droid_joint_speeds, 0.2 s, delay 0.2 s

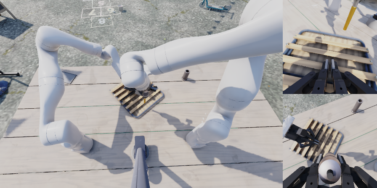R joints 53 15 -24 109 35 67 63, 292 -40 249, 40 -18 -90, -40 -92 0, 38. L joints -10 68 -48 88 1 56 105, 405 17 54, -52 -53 -67, -76 65 8, 7. Camera -92 -3 811, 52 -2 -85, -4 -100 0

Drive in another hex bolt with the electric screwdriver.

[-0.47, -0.02, 0.24, 0.03, 0.04, -0.26, 0.46, 0.68, 0.00, 0.03, 0.01, -0.01, 0.01, -0.01, 0.02, 0.90]
